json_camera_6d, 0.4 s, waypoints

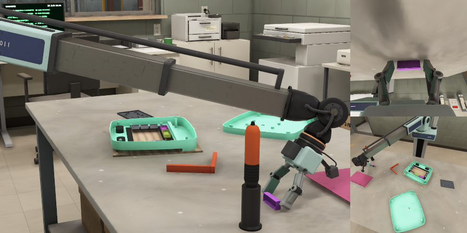R 232 185 1166, -54 84 1, 32 21 -92, 71. Base. Camera 473, -1 -97 -23
{"arm": {"position": [0.232, 0.185, 1.166], "rotation": [0.781, 0.492, 0.384, 0.320, 0.213, -0.923], "gripper": 0.071}, "base": [0.000, 0.000, 0.000]}

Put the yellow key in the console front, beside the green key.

{"arm": {"position": [0.224, 0.178, 1.161], "rotation": [0.926, 0.123, 0.357, 0.326, 0.215, -0.921], "gripper": 0.071}, "base": [0.000, 0.000, 0.000]}
